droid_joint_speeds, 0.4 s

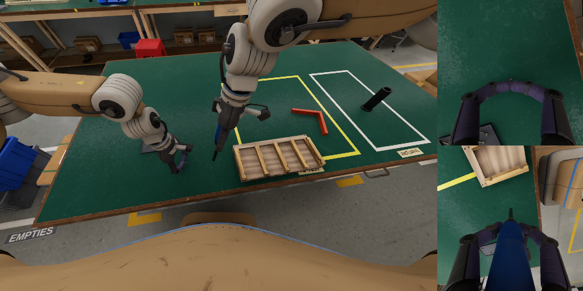R joints 117 2 -97 98 -68 22 21, 341 -4 165, -3 19 -98, -98 17 6, 24, tips 0 -20 146, 0 21 147. L joints 92 28 -102 115 -66 -8 166, 341 128 17, 4 -23 -97, -98 16 -7, 0, tips 0 8 129, 0 -6 130. Torso joints 414. Base. Head 0 57. Camera 101 1 509, 54 0 -84, 0 -100 0

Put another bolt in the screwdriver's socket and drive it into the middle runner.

[0.00, 0.00, 0.00, 0.00, 0.00, 0.00, 0.00, 0.93, 0.000, 0.000, 0.000, 0.000, 0.000, 0.000, -0.34, 0.42, 0.13, 0.13, 0.55, -0.14, -0.31, 1.00, 0.000, 0.000, 0.000, 0.000, 0.000, 0.000, 0.000, 0.000, 0.000, 0.000, 0.00, 0.00]
